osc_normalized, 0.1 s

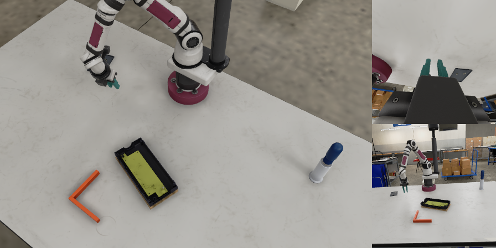R 197 -224 67, -34 -12 -93, 30 -95 1, 18. Camera 766 509 1086, -47 -32 -83, -56 83 0

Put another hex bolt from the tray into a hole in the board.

[-0.052, -0.124, -0.014, 0.012, -0.087, -0.185, 0.55]
